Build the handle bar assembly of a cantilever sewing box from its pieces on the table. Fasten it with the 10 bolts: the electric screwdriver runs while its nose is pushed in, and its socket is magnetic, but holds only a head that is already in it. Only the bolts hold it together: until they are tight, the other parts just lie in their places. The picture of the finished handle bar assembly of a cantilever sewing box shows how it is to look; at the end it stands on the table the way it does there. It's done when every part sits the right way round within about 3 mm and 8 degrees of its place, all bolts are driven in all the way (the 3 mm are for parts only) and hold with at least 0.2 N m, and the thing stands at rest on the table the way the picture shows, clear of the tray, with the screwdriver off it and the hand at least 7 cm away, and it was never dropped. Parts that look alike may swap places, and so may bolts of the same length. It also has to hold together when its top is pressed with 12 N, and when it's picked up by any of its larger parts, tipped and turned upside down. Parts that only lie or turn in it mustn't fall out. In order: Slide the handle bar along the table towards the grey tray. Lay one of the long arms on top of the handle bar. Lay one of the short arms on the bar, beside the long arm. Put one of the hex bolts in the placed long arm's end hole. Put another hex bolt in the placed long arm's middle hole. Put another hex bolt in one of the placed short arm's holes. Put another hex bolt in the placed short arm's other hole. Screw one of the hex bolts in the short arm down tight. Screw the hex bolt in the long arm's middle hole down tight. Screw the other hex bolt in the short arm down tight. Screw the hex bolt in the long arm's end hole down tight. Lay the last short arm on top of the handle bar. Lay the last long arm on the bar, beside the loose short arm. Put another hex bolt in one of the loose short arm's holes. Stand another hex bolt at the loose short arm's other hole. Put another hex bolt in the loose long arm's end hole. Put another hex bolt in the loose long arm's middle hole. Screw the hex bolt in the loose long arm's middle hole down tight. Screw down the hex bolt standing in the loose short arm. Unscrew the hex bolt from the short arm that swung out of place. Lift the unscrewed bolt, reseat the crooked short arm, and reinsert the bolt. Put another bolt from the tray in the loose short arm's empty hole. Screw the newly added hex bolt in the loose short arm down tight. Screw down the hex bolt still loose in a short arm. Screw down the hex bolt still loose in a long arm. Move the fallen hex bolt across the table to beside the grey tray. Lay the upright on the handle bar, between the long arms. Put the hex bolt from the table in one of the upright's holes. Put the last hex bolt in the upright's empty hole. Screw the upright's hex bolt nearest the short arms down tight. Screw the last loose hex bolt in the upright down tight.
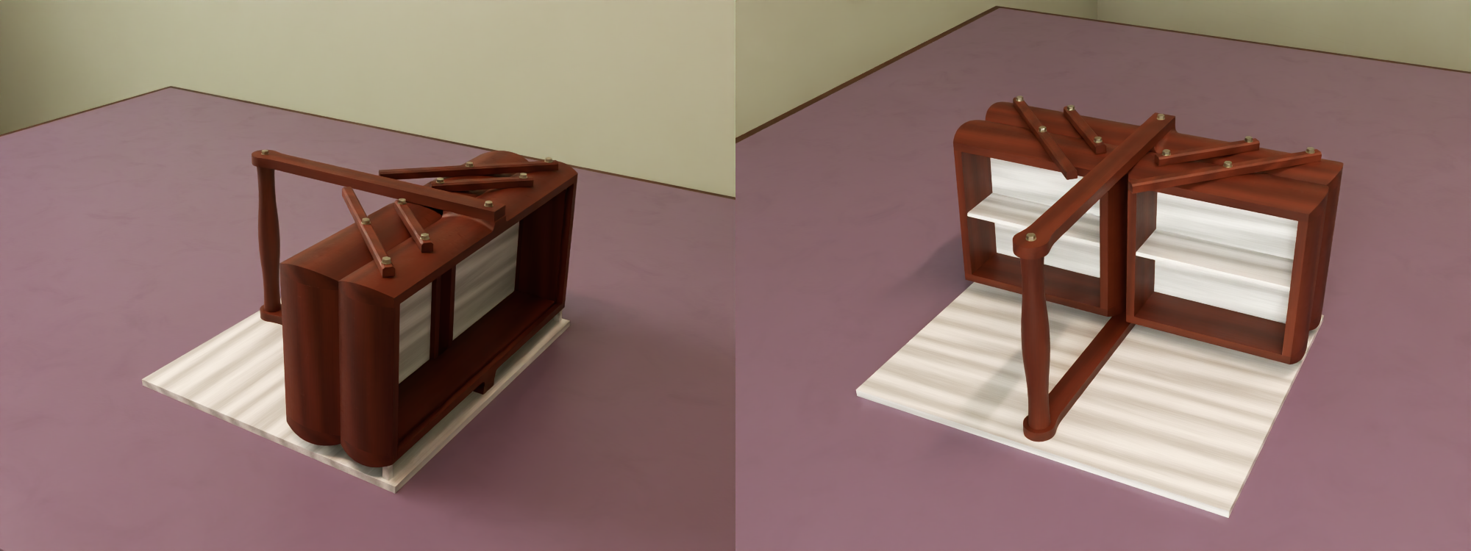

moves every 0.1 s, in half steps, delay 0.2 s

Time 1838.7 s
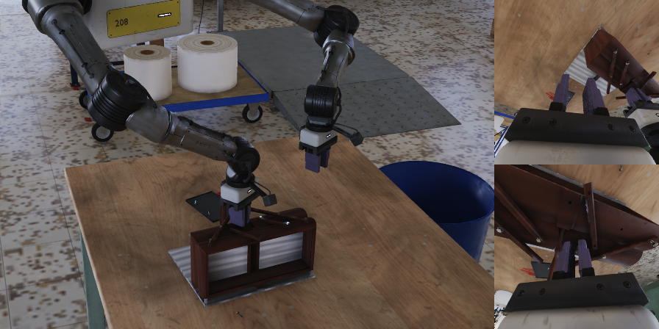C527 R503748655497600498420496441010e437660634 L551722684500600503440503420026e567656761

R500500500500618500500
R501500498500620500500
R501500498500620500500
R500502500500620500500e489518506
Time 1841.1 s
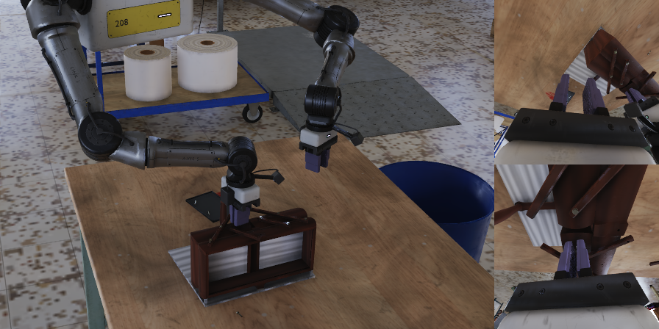C527 R505748653502600497558496419006e424689651 L551722684500600503440503420026e567656761

hold
hold
hold
hold
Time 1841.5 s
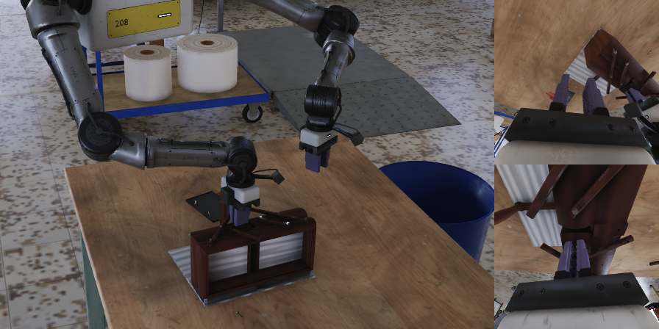C527 R505748653502600497558496419006e424689651 L551722684500600503440503420026e567656761

hold
R500500500498498499500
R500500500498460499500
R500500500500412500500
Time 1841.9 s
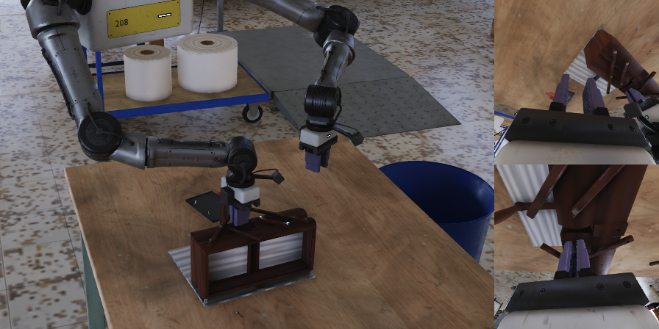C527 R505748653503600497561496421006e423689651 L551722684500600503440503420026e567656761

R500500500500386500500e509470468
R500500500500382500500
R500500500500382500500
R500500500500380500500e513470474
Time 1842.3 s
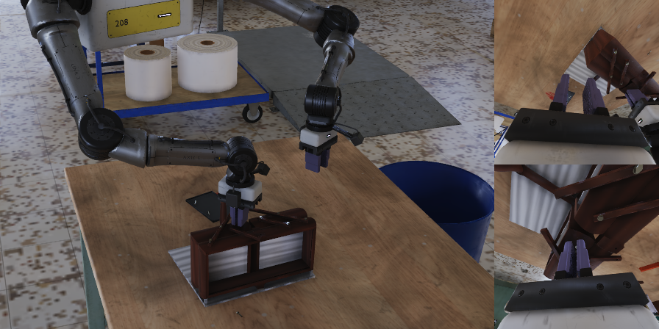C527 R506748654504600499598496482006e425684646 L551722683500600503440503420026e567656761

R500500500500380500500
R500500500498382499500
R500500500498382499500e512470481
R500500500500380500500
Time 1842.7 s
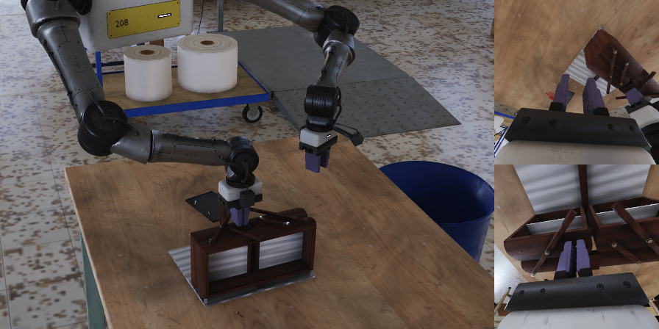C527 R506748655504600503576495565006e427678641 L551722684500600503440503420026e567656761

R500500500500380500500
R500500500498380499500
R500500500498382499500e515472486
R500500500500382500500
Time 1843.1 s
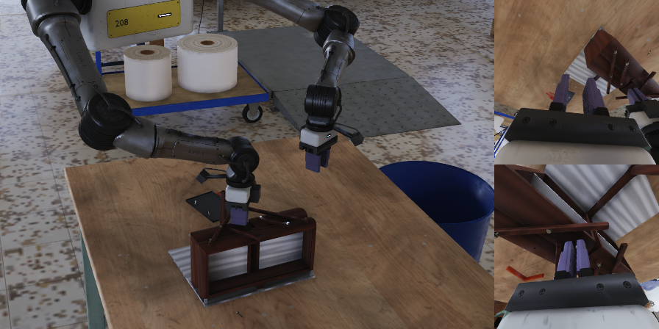C527 R505748657501600504496496600006e430672638 L551722684500600503440503420026e567656761

R502500501500380500500
R502500501498380499500
R502500501498380499500e514474491
R502500501500380500500
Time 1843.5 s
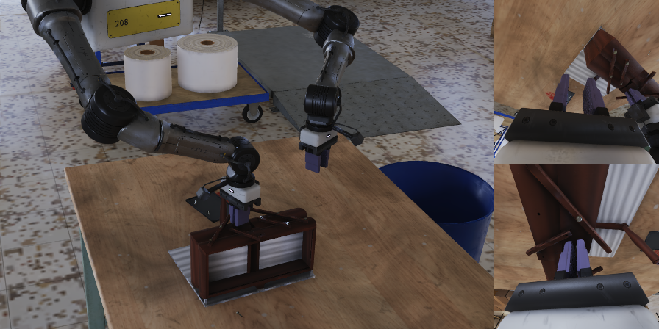C527 R503748657497600502413496550006e433667635 L551722683500600503440503420026e567656761

R500500500500382500500
R500500500501382498500
R500500500500380500500e514478496
R502500501500380500500
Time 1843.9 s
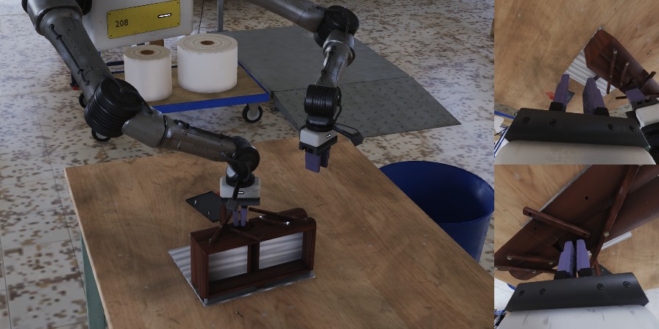C527 R502748656496600500403496474006e435662634 L551722684500600503440503420026e567656761

R502500501500382500500
R500500500500382500500
R500500500500380500500e513482501
R500500500500386500514
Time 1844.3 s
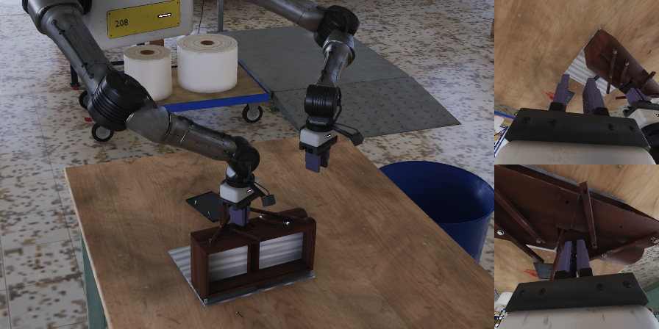C527 R503748654499600496470496405006e438658634 L551722684500600503440503420026e567656761

R500500500500460500504
R500500500500556500500
R500500500500608500500e493512499
R500500500500618500500
